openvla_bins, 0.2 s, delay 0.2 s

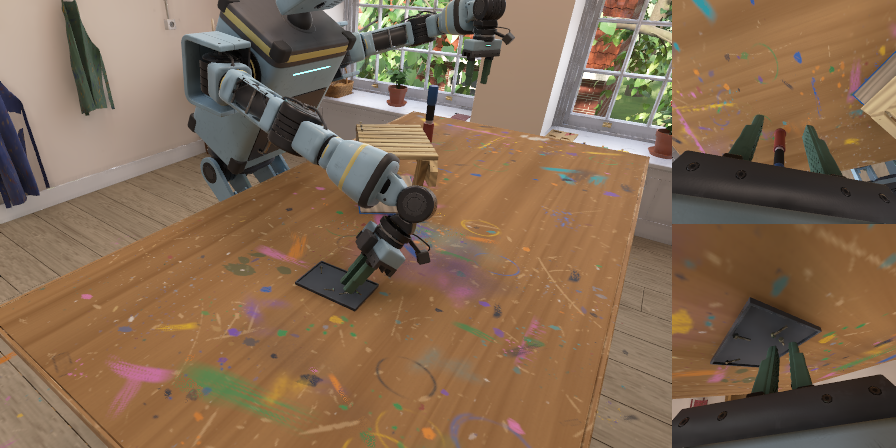R 26 119 859, -61 75 25, 25 49 -84, 14. L 447 -457 1366, -2 87 50, -91 19 -37, 52. Base. Camera 563, 2 -86 -50

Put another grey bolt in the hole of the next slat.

128 131 130 128 128 128 33 128 128 128 128 128 128 120 128 128 128
